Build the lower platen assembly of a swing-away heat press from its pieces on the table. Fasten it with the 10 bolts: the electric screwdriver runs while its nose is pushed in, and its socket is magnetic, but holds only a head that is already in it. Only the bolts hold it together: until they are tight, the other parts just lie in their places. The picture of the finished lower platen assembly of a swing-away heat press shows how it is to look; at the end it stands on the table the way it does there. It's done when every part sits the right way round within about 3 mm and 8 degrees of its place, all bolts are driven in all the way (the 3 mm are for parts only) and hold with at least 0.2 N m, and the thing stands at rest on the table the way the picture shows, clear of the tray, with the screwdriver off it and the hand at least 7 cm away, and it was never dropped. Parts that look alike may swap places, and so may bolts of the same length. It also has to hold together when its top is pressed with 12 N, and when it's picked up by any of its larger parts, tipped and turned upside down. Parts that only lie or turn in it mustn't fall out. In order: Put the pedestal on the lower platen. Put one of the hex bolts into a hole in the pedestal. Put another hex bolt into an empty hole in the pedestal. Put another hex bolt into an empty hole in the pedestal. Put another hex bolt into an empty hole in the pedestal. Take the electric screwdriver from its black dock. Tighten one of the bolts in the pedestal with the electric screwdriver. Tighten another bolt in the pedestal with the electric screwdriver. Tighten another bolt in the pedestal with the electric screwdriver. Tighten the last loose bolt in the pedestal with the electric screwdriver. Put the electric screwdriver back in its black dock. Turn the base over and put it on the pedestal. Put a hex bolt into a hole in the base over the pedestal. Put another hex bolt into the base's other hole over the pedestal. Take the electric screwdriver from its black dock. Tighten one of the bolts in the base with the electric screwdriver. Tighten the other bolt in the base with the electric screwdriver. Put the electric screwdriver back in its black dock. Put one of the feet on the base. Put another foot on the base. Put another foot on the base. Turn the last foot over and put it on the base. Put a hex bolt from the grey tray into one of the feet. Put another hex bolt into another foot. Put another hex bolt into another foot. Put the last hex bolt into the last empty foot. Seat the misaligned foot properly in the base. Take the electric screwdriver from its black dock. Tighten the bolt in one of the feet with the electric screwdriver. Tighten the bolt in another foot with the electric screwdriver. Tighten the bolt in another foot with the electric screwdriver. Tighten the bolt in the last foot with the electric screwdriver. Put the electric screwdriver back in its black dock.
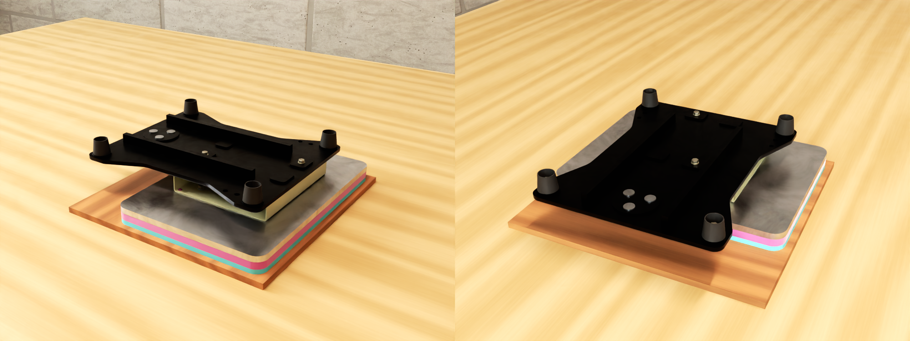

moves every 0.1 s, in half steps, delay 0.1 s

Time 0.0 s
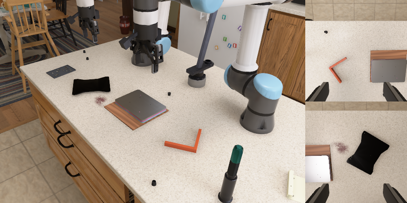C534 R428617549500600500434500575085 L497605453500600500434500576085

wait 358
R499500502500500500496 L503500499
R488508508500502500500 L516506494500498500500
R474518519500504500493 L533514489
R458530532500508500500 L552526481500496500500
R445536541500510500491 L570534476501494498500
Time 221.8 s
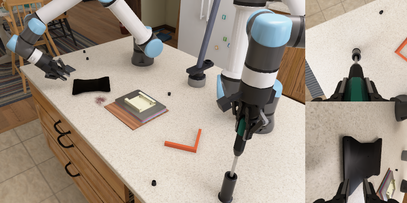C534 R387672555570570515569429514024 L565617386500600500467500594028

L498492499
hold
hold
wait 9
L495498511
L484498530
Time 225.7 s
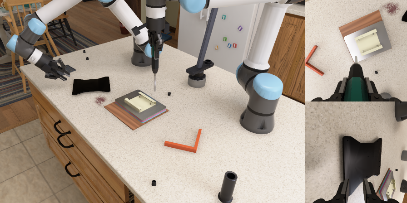C534 R387672555569570515569429514024 L504616507500600500467501594028

L484554521
L496550505
L499540497
L499524497
hold
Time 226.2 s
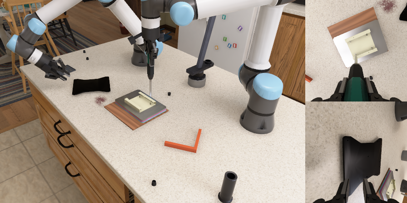C534 R387672555569570515569429514024 L500629513500600501467500594028

hold
hold
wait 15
L501500498
L501504498
L501508498
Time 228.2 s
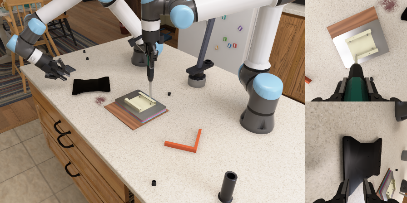C534 R387672555569570515569429514024 L500631513500600501467500594028

L501510498
L501508498
L500508500
L499508502
L500508500
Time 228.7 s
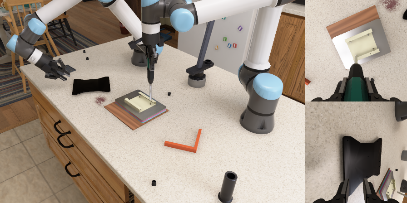C534 R387672555569570515569429514024 L500634513500600501467500594028

L500508500
L500508500
L500508500
L500508500
L500508500
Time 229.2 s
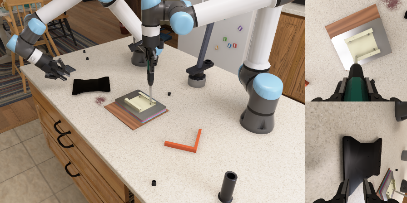C534 R387672555569570515569429514024 L500636513500600501467500594028

L500508500
L500508500
L500508500
L500506500
L500508500
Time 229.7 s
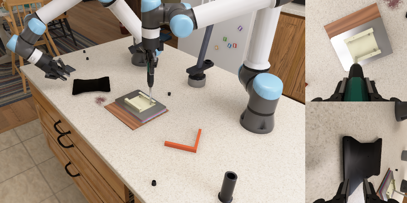C534 R387672555569570515569429514024 L500638513500600501467499594028

L500510500
L500510500
L501510498
L500508500
L500508500
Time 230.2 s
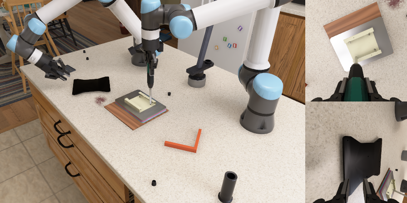C534 R387672555569570515569429514024 L500640513500600501467499594028

hold
hold
L502508501
hold
hold
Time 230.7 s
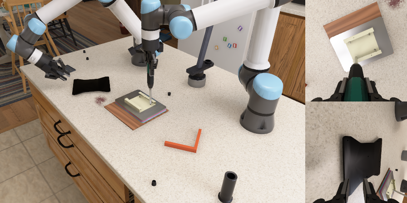C534 R387672555569570515569429514024 L500640513500600501467500594028

hold
L501508498
hold
hold
hold
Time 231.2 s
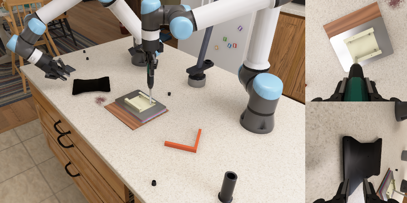C534 R387672555569570515569429514024 L500640512500600501467499594028

hold
L500508500
hold
hold
hold
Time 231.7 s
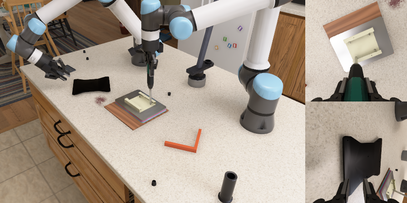C534 R387672555569570515569429514024 L500640512501600501467499594028

L502508501
hold
hold
hold
L500508500
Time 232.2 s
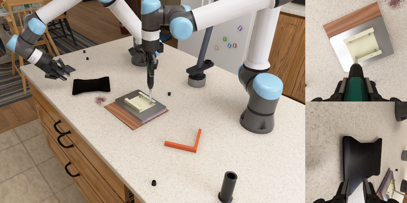C534 R387672555569570515569429514024 L500640513500600501467500594028

hold
hold
hold
hold
L500508500
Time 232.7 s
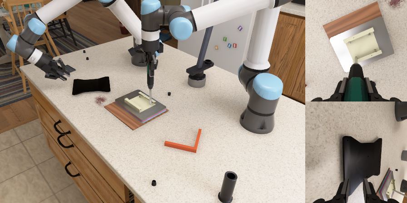C534 R387672555569570515569429514024 L500641513500600501467500594028

hold
hold
hold
L503508499
hold
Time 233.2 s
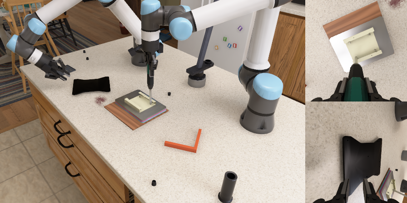C534 R387672555569570515569429514024 L500641513501600501467500594028

L500508500
hold
L500508500
hold
hold
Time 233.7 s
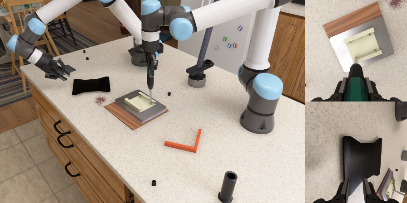C534 R387672555569570515569429514024 L500641513500600501466499594028

hold
hold
hold
hold
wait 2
L500500500
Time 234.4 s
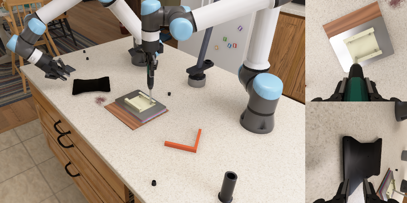C534 R387672555569570515569429514024 L500641513500600501467499594028

L502486501
L500470500
L497448501
L485442513
L463464539
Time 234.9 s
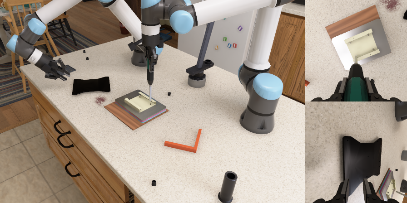C534 R387672555570570515569429514024 L500633513500600500467499594028

L450488554
L451498553
R500500500500502500500 L459500543
L470500533
L481498522
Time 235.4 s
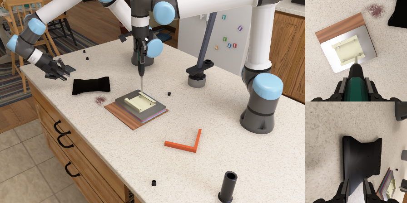C534 R387672555570570514569429514024 L489631526501600500467500594028

hold
L497498501
hold
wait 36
L500500500
L499502502
